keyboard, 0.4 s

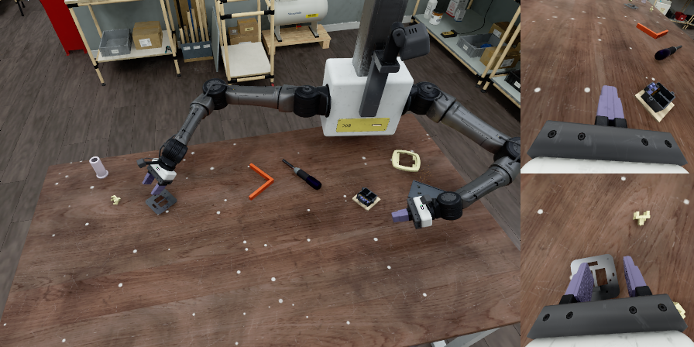R -435 983 804, -59 70 -39, -67 -16 73, 49. L 451 984 653, -94 34 -1, -2 0 100, 0. Base. Camera 1824, -2 75 66, 100 2 0

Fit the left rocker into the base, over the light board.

R> a78 f11 w12 k9 e9 j2
